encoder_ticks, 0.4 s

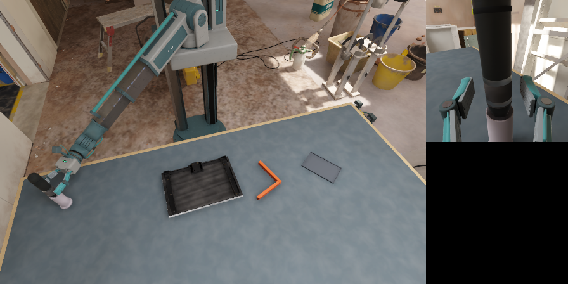R joints 56 67 145 145 130 -35 44, 628 -688 128, 86 -51 2, -51 -86 1, 60. Torso joints 690. Base. Camera 1177 -179 909, -59 14 -79, 27 96 -3
2690,2806,145,145,3533,1648,2548,60,690,0,0,2048

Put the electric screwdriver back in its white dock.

2708,2795,128,128,3522,1628,2552,69,690,0,0,2048
